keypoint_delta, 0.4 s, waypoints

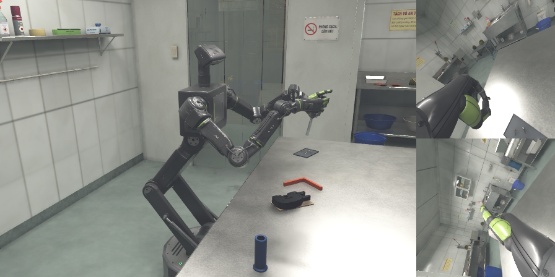R 517 295 1612, 54 -27 80, 84 23 -49, 0, tips 65 95 80, 22 55 84, 5 52 82, -12 50 80, -30 55 81. L 639 521 2053, 21 98 6, -95 22 -24, 0, tips 18 -41 106, 19 -54 107, 6 -45 62, -10 -43 56, -22 -42 51. Base. Camera 749, -1 30 95, 100 2 0

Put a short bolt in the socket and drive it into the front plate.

R500499500500501501500501501t499500500i500499499m500500499r500500499l500501501 L494480467547487468543482475t501488494i503513491m500500500r500500500l500500500 B500500500
